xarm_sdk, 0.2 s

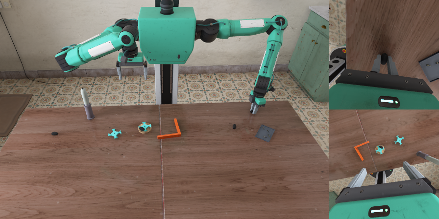R 474 -163 361, 0 0 -100, 0 -100 0, 110. L 329 541 19, 0 0 -100, 99 15 0, 20. Base. Camera 1443 -4 989, -76 -1 -65, 0 100 0
right.set_servo_cartesian([473.7, -163.1, 360.7, 179.8, 0.0, 0.0])
right.set_gripper_position(850)
left.set_servo_cartesian([328.8, 540.7, 18.9, -179.9, 0.2, 98.9])
left.set_gripper_position(151)
base.move(0.0, 0.0, 0.0)

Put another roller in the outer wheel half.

right.set_servo_cartesian([473.6, -163.1, 360.7, 179.9, 0.0, 0.0])
left.set_servo_cartesian([329.4, 538.6, 32.6, -179.8, 0.3, 99.4])
left.set_gripper_position(75)
base.move(0.1, 0.3, 0.0)
